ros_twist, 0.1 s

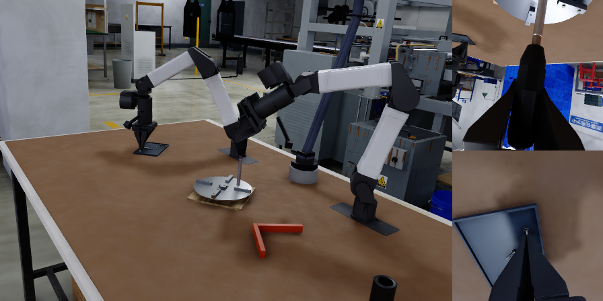R 382 -505 15, -1 -1 -100, 71 -71 0, 1. L 303 11 188, 53 -61 -59, 76 65 1, 29. Camera 1032 922 531, -57 -76 -31, -81 58 6

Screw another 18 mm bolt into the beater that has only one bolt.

right_twist: {linear: {x: 0.000, y: 0.000, z: 0.000}, angular: {x: 0.00, y: 0.00, z: 0.00}}
right_gripper: {position: 0.000}
left_twist: {linear: {x: 0.000, y: 0.000, z: 0.000}, angular: {x: 0.01, y: -0.02, z: 0.00}}
left_gripper: {position: 0.018}
